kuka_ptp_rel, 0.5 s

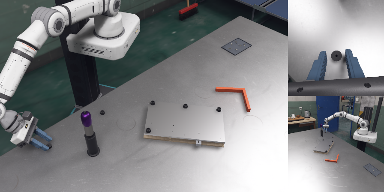R joints 98 71 50 35 79 -127, 87 -682 784, 59 17 -79, 27 -96 0, 32. Torso joints 455. Base. Camera 628 -1152 1651, -22 67 -71, 95 31 0

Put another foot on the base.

PTP_REL {A1 -0.02, A2 0.75, A3 -0.46, A4 0.04, A5 -0.25, A6 -0.16}
